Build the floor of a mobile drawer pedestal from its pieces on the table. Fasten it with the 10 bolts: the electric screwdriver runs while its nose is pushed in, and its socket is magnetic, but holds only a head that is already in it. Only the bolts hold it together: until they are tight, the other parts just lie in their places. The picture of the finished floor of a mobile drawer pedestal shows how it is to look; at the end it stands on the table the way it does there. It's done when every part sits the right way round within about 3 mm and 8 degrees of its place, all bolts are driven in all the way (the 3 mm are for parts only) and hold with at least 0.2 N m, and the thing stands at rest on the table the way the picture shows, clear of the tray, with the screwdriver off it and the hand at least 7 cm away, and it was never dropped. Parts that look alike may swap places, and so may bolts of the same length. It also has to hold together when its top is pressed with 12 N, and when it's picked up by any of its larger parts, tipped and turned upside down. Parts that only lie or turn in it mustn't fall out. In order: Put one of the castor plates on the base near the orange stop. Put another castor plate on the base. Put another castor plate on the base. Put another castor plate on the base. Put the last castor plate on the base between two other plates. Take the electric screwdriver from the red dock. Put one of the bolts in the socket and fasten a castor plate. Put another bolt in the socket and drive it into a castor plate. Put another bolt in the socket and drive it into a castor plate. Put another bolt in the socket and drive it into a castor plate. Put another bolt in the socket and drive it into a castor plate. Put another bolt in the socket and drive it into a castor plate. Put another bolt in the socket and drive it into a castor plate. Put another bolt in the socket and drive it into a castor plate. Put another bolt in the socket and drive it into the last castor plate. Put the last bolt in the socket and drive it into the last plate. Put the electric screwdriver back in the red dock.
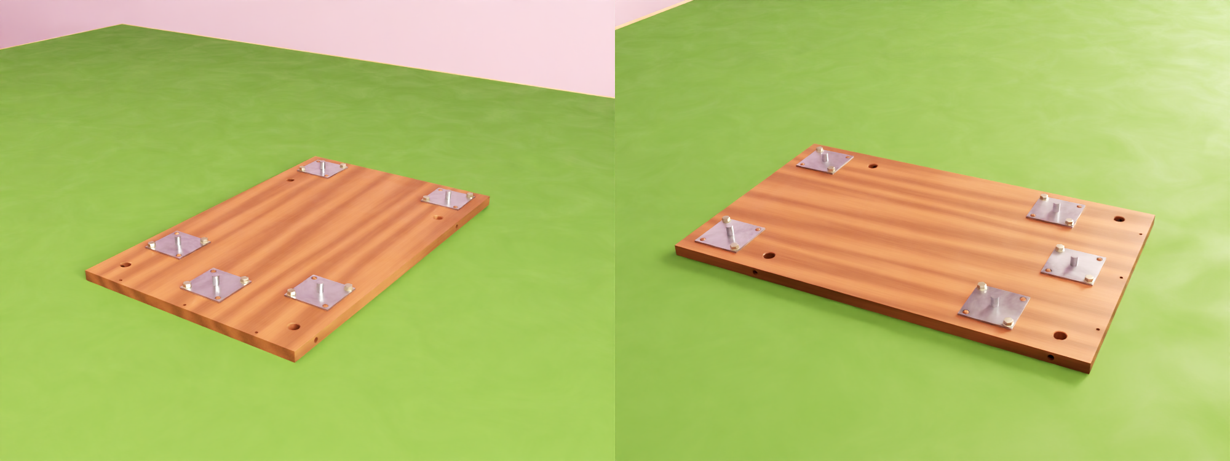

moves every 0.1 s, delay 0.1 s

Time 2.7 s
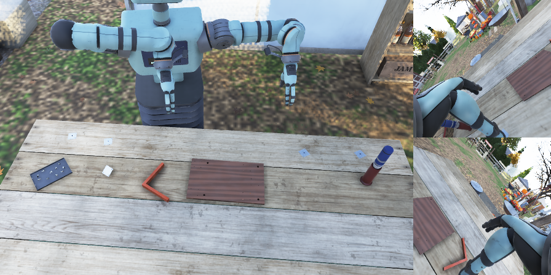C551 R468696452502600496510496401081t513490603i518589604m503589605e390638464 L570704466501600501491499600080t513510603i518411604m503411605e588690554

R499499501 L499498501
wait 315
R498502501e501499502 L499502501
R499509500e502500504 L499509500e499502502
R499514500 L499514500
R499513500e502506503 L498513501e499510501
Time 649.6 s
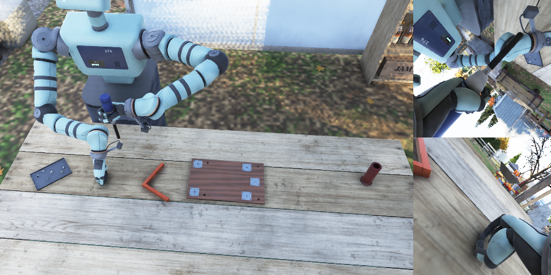C551 R394787427502600496491496400000t515533590i516545591m505537555e328745484 L403702433418509443556486418000t531445585i517471560m504472560e507680484

Lm501491487
hold
hold
hold
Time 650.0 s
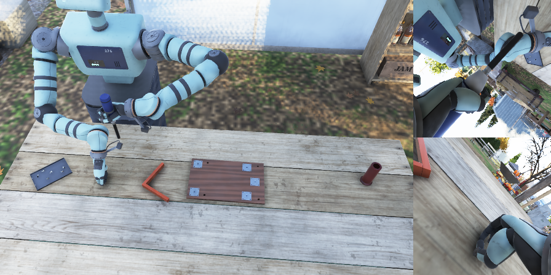C551 R394787427502600496491496400000t515533590i516544591m505537558e328745484 L403702434418509443556486418000t531445585i517471560m505472560e507680484

hold
Li501493482
Lm500491487
hold
Lm499491487
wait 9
Lt497491495
hold
hold
Lm500491487
hold
hold
hold
hold
hold
Lt498491494
Lm501491487
hold
Li501492483
hold
hold
Lm500491487
hold
hold
hold
Lm499491487
hold
Lt497491493
hold
hold
hold
Lt498492495
hold
R499498501t500502499i500498499 Lm500491487
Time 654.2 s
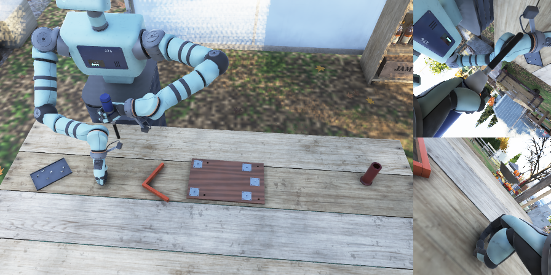C551 R394787427502600496491496400000t515533590i516544591m505537558e328745484 L403702433418509443556486418000t530445585i516471560m504472560e507680484

R499497502500499501500m500500499
R499495503500499502500 Lt498492495
R500492505500500503500
R502490508500500505500m500500499
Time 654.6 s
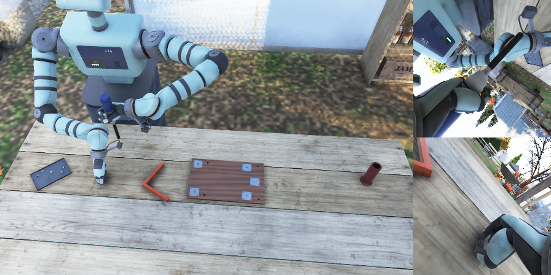C551 R394786428499600496492496400000t515533590i516544591m506537557e328745484 L403702433418509443556486418000t531445585i516471560m504472560e507680484

R503490511500499507500e508498497 Li501493482
R503489512500498508500 Lm501491487
R503488513501496507500
R504487514501494507500
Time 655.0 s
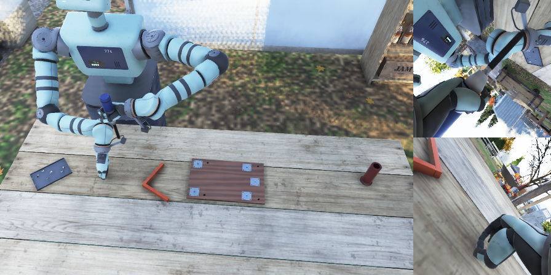C551 R395782432489599496495496400000t515533590i516544591m506537557e331744483 L403702433418509443556486418000t531445585i516471560m505472560e507680484

R504488513500491506500
R504490511500488504500
R504492509500485502500
R504493508500483501500 Lt498492495
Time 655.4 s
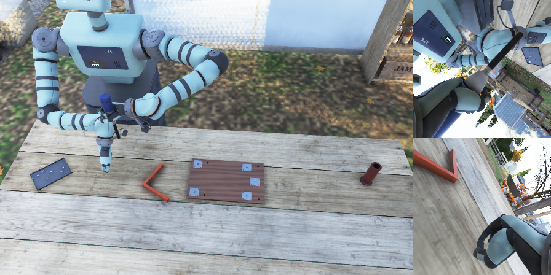C551 R396778437482598493514496401000t515533590i516544591m506537557e330744482 L403702434418508443556486418000t531445585i516471560m505472560e507680484

R503493506500482500500 Lm500491487
R503494506500482500500e485488492
R503494506500482500500
R502494506500482500500
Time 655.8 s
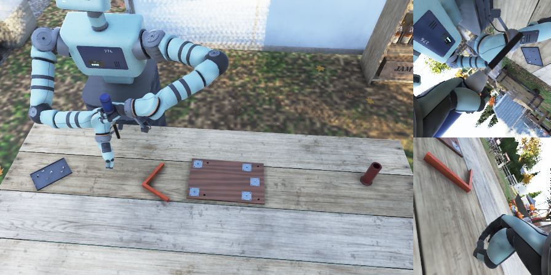C551 R397776439484598489538496408000t515533590i516544591m506537557e325741480 L403702433418508443556486418000t531445585i516471560m505472560e507680484

R502495507501482500500 Lm499491487
R502495506500482500500
R502494505499482500500
R502493505498482501500
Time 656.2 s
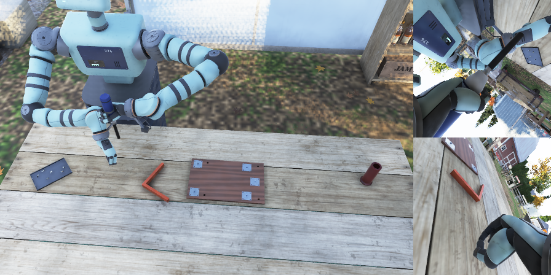C551 R398774441487598484562496422000t515533590i516544591m506537557e319737479 L403702433418509443556486418000t531445585i516471560m504472560e507680484

R501494505497483502500
R501495505496484503500
R500494504494484504500
R499494504493485505500 Lm500491487
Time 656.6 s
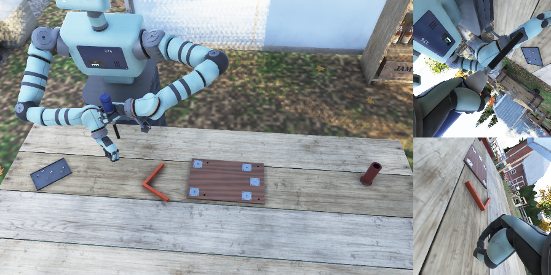C551 R398772442488596475581495441000t515533590i516544591m506537557e315734477 L403702433418509443556486418000t531445585i516471560m504472560e507680484

R499494504492486505500
R499493504490486504500t501502499 Li502493482
R498494504489486504500
R497494503489486504500
